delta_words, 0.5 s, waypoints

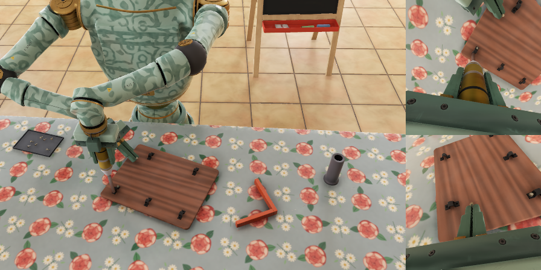R -241 979 872, 66 65 -37, -49 0 -87, 2. L -290 841 744, 0 100 0, 100 0 -8, 37. Base. Camera 1012, -1 71 71, 100 1 0

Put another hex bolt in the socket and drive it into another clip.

R down 12 tipaway 0 close 1 L up 1 tipleft 1 close 10 B500500500
